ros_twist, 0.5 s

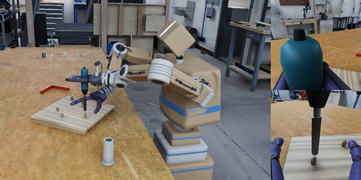R 578 95 846, 70 68 -20, 70 -71 0, 126, tips 0 -75 146, 0 74 147. L 628 61 991, 93 -36 -5, -36 -93 1, 0, tips 0 -22 143, 0 -30 157. Base. Camera 674 1410 1440, -24 -90 -35, -97 24 5

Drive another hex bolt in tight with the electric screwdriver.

right_twist: {linear: {x: 0.000, y: 0.000, z: 0.000}, angular: {x: 0.00, y: 0.00, z: 0.00}}
right_gripper: {position: 0.126}
right_thumb: {thumb_x: 0.000, thumb_y: 0.000, thumb_z: 0.000}
right_index: {index_x: 0.000, index_y: 0.000, index_z: 0.000}
left_twist: {linear: {x: -0.001, y: 0.000, z: 0.022}, angular: {x: 0.00, y: 0.00, z: 0.00}}
left_gripper: {position: 0.000}
left_thumb: {thumb_x: 0.000, thumb_y: 0.000, thumb_z: 0.000}
left_index: {index_x: 0.000, index_y: 0.000, index_z: 0.000}
cmd_vel: {linear: {x: 0.000, y: 0.000}, angular: {z: 0.000}}
